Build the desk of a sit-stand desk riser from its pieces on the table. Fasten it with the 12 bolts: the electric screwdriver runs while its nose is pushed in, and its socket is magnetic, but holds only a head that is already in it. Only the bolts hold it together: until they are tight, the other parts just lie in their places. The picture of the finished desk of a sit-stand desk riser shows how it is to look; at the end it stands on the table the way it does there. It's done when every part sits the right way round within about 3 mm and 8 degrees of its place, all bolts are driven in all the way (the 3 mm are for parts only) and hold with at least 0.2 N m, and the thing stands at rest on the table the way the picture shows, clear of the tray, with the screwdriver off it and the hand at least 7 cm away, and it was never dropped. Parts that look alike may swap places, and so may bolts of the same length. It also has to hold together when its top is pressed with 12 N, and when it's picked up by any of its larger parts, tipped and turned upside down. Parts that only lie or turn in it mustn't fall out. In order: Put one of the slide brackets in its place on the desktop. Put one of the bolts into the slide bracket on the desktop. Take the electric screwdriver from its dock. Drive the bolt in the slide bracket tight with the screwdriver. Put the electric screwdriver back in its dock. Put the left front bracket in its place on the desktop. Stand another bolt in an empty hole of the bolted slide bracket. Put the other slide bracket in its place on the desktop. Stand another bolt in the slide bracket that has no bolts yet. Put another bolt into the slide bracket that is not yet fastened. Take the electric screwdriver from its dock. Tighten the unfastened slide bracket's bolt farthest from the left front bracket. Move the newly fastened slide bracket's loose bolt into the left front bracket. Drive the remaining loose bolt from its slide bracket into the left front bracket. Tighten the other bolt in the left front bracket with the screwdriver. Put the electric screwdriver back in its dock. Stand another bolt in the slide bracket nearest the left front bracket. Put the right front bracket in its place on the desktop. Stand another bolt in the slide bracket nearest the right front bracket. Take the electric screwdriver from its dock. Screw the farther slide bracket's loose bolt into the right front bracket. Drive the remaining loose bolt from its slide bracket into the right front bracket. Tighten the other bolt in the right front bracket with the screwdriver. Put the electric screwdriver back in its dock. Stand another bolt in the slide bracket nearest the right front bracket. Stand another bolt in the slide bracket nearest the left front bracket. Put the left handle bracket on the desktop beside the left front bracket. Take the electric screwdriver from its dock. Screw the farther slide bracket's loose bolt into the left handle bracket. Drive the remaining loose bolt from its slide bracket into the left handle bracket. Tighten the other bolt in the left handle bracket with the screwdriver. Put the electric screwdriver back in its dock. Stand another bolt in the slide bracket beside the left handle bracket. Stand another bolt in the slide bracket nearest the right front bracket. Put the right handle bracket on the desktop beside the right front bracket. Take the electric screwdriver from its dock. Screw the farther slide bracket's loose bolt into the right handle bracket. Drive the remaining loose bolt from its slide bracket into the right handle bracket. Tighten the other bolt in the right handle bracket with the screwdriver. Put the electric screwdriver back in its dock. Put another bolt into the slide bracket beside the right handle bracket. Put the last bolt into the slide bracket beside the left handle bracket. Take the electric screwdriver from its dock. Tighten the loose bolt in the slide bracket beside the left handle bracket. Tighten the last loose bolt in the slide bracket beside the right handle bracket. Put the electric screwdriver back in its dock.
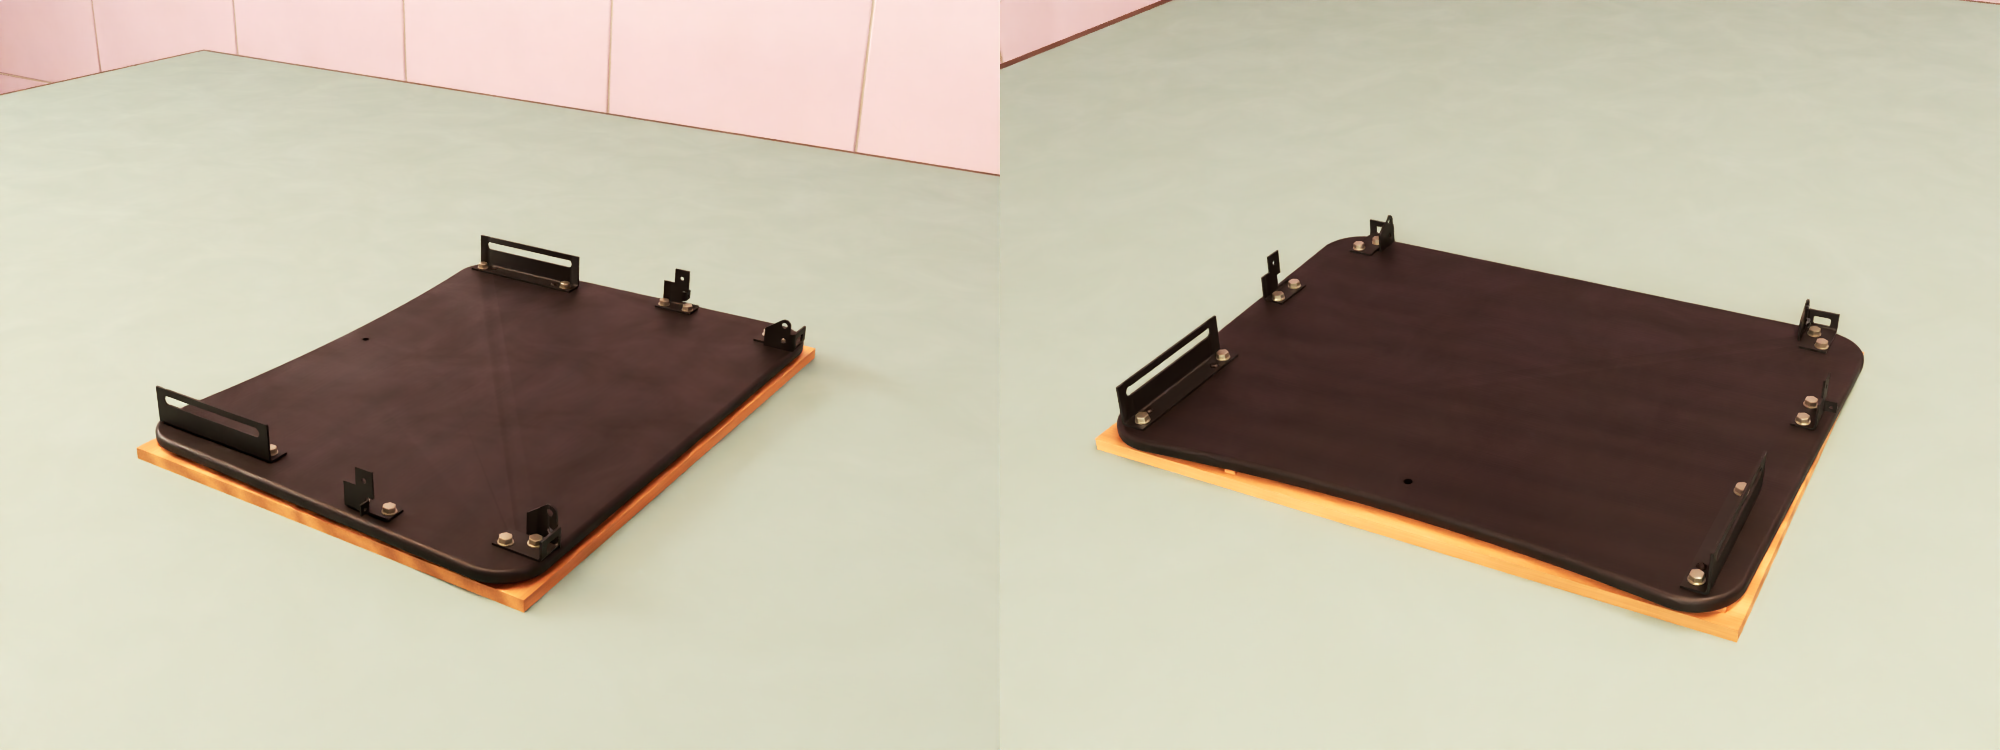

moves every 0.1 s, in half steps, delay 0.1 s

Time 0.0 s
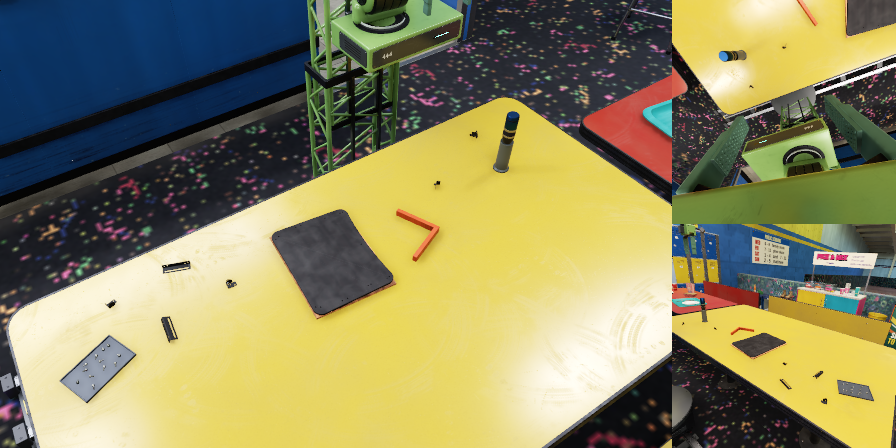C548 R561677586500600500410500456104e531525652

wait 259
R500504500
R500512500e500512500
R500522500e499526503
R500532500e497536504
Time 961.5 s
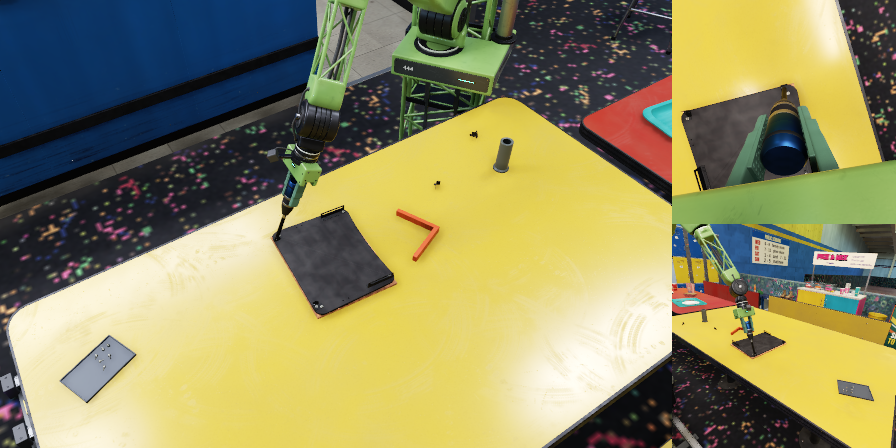C548 R460773514465592482454500589035e518627591

R501496502
R501494502
R502490504
R499490507
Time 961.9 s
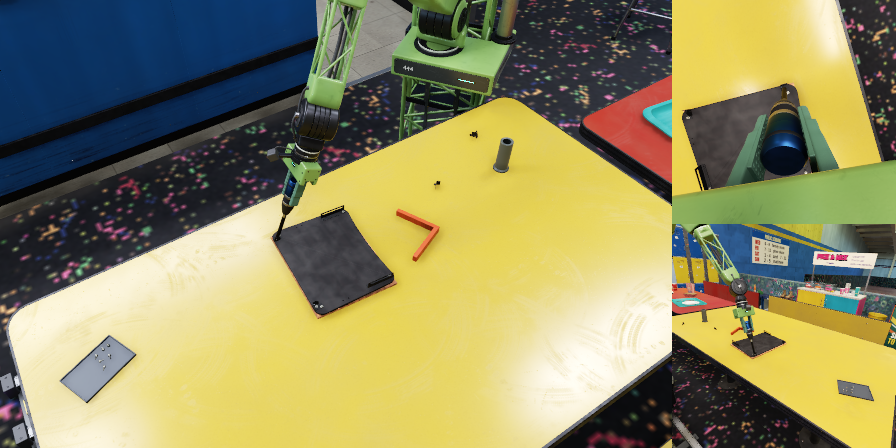C548 R460773515465592482454500589035e518627591

R498490510
hold
hold
hold
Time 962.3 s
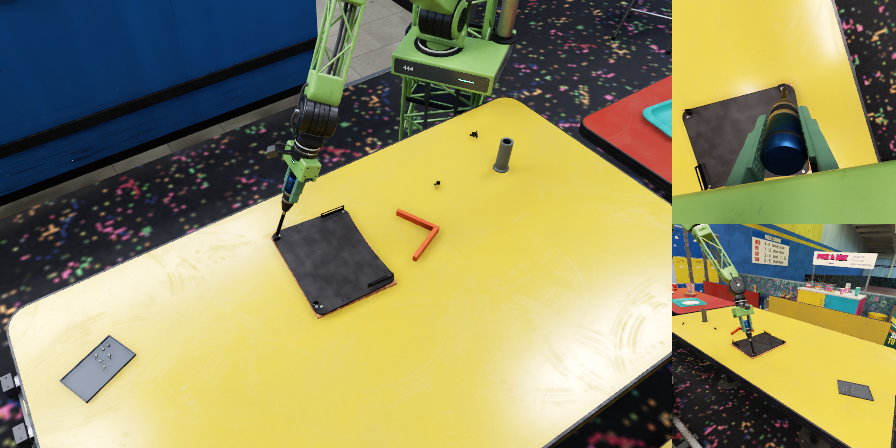C548 R460771516465592482454500589035e518625593

hold
R500496500
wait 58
R503488501
R505474502
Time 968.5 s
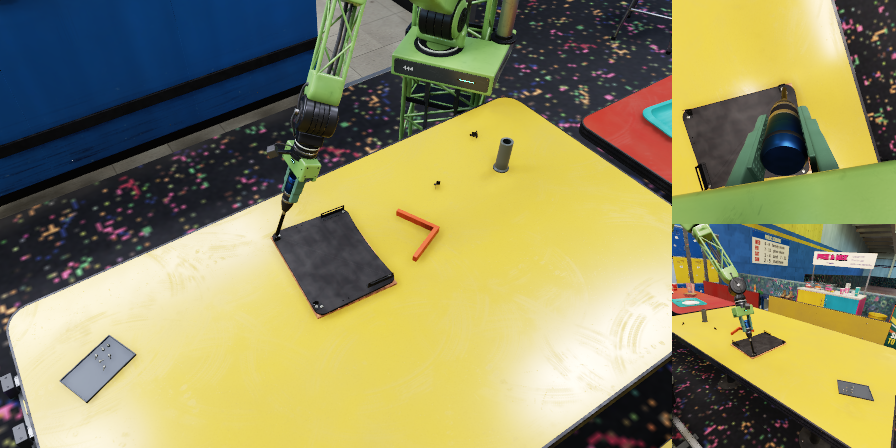C548 R460771516465592482454500589035e518625593

R505456502
R503444501
R501436502
R500438500
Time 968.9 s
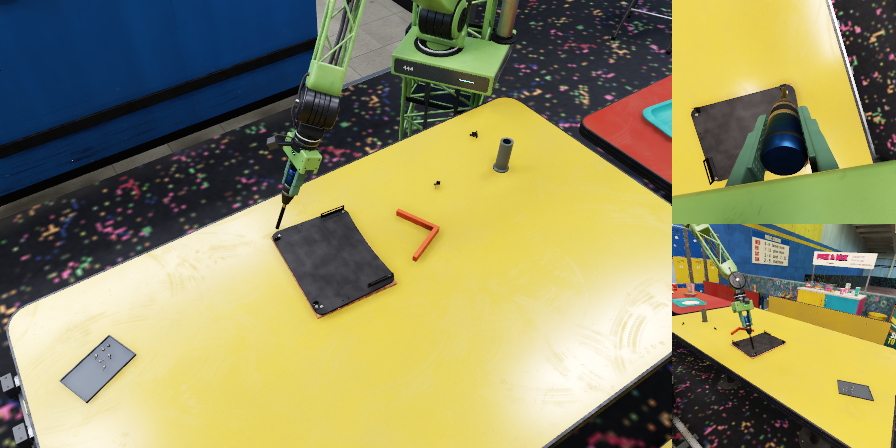C548 R460763516465592481454500589035e521621597

R500452500
R500466500
R500480500
R500492500
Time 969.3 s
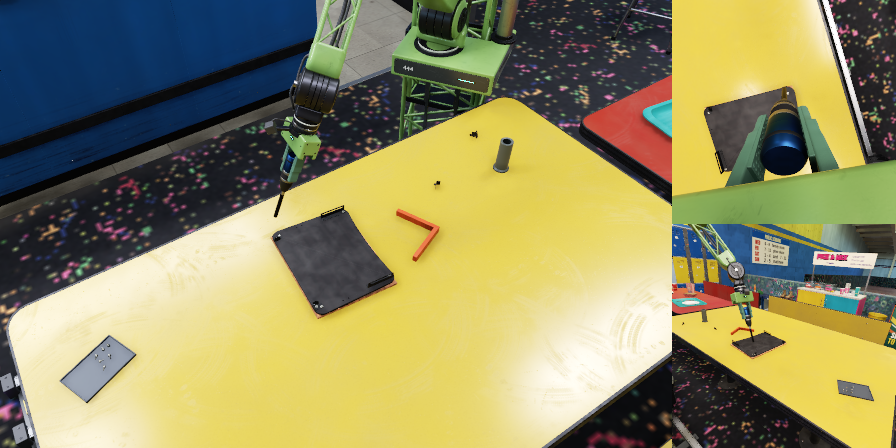C548 R460753516465592481454501589035e523616601

hold
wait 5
B499501500
B493505502
B483511505
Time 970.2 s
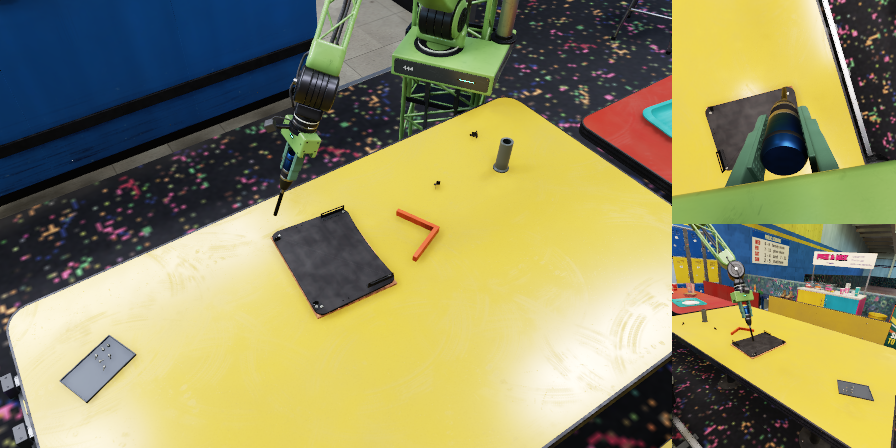C548 R461752516465592482454500589035e524615602

B472518508
B462525510
B455531513
B451534514
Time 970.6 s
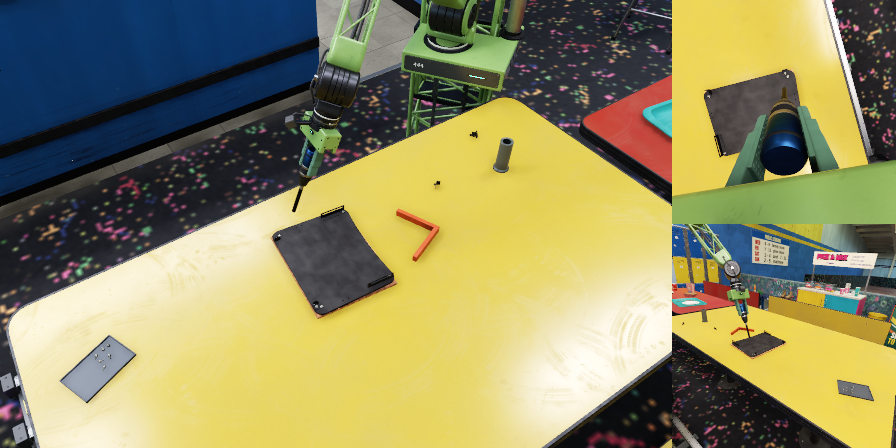C548 R476752520466592481452500588035e537615607

B449535515
B450536514
R502498499 B453535513
B459531512
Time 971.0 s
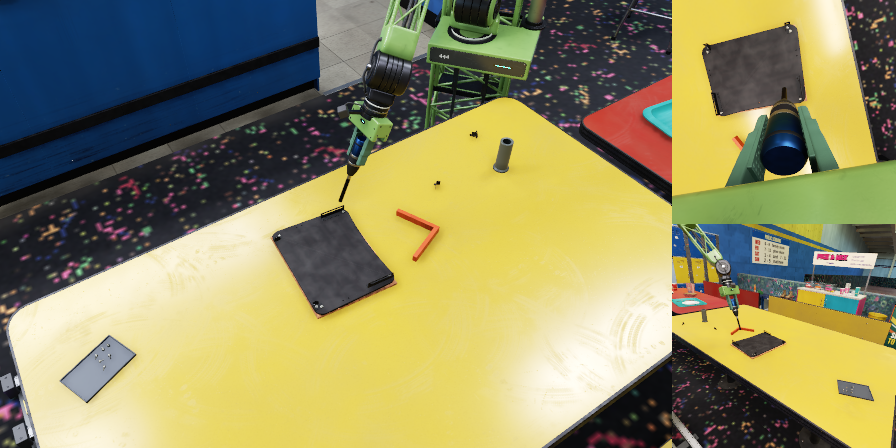C548 R507752530467592479448500586035e565615619

B467525510
B477518507
B487510504
hold
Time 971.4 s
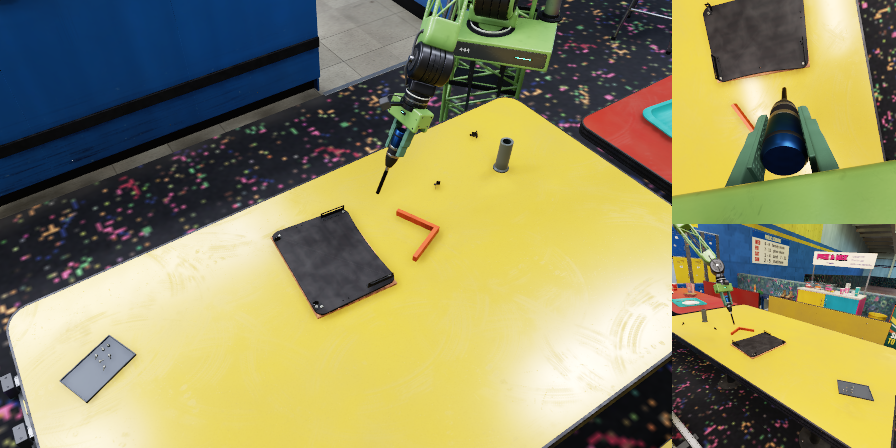C548 R530752536467592478446500584035e585615627

hold
hold
hold
hold
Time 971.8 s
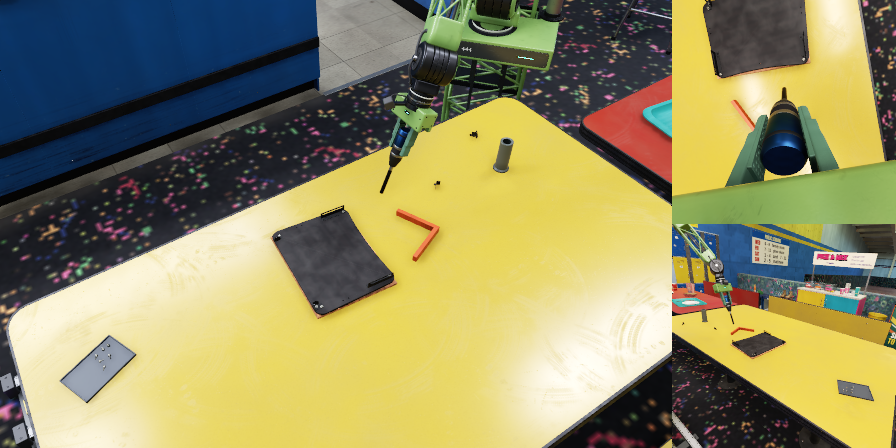C548 R531752536467592478445500584035e586615628

hold
hold
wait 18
R503496501
R510488506500502500500
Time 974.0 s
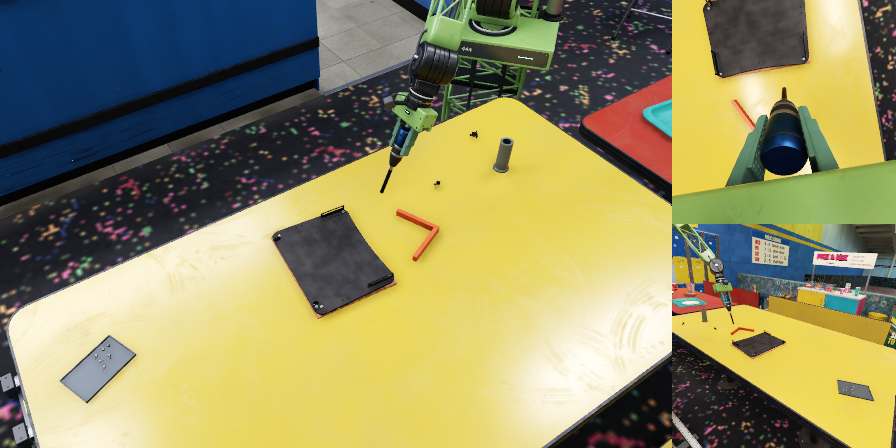C548 R531752537467592478445500584035e586615628

R519478513499504498500
R539466521498506496500
R556460529497510495500
R567456534497512495500
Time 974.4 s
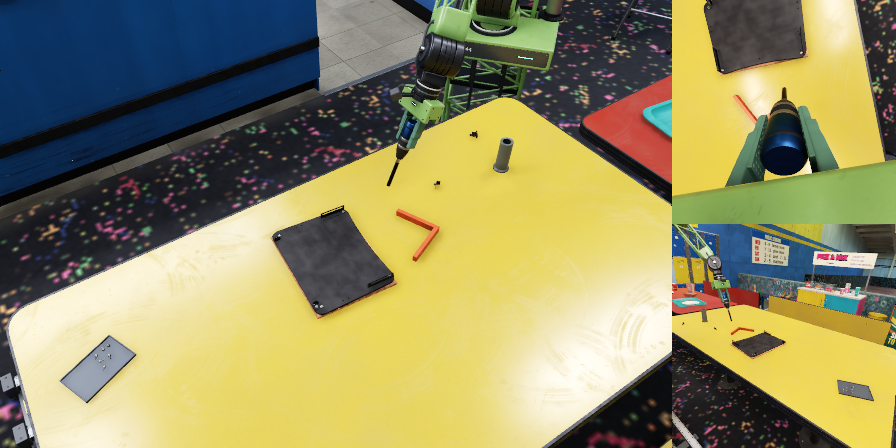C548 R537747540468592479449502586035e589611631

R572454539498512492500
R576458539499512489500
R579462540499514489500
R579470540500514491500
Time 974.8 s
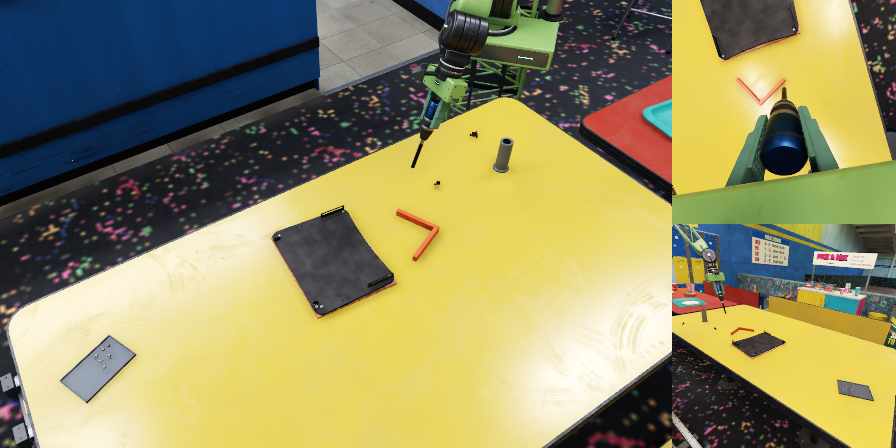C548 R553738548472594480457507590035e598602640

R582474543502512490500
R584480546501514488500
R586484545501514488500
R584488546503514488500
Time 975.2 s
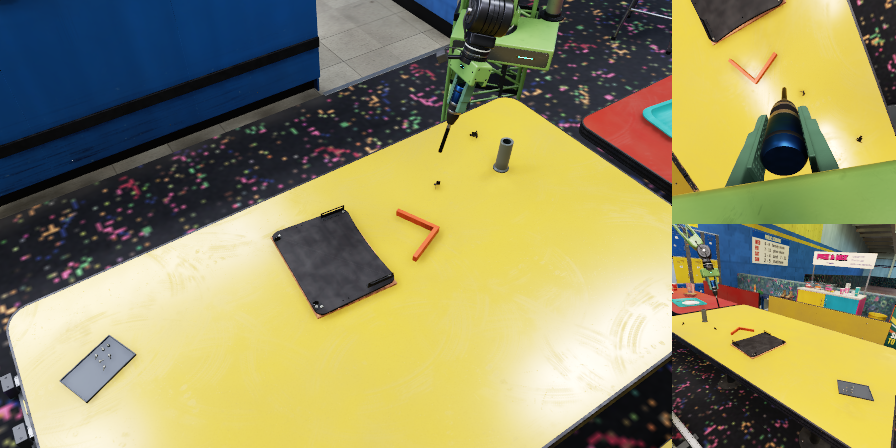C548 R571733557477596483467509594035e607595649

R583492544505514487500
R584494546505514487500
R584500546505514487500
R584510546507514486500
